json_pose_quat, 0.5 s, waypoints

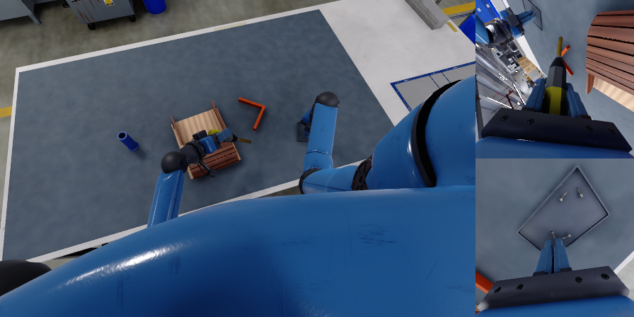R 435 -437 29, 0 1 -100, -83 -56 0, 7. L 451 -68 194, 50 -73 -47, 35 66 -66, 38. Base. Camera 85 -16 880, 35 -10 -93, -28 -96 0
{"right": {"position": [0.435, -0.437, 0.029], "rotation": [0.001, -0.882, 0.471, 0.003], "gripper": 0.007}, "left": {"position": [0.451, -0.068, 0.194], "rotation": [0.316, 0.052, 0.856, -0.406], "gripper": 0.038}, "base": [0.000, 0.000, 0.000]}

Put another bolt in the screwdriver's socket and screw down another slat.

{"right": {"position": [0.436, -0.440, 0.025], "rotation": [0.001, -0.884, 0.468, 0.003], "gripper": 0.009}, "left": {"position": [0.451, -0.068, 0.195], "rotation": [0.316, 0.052, 0.855, -0.407], "gripper": 0.028}}
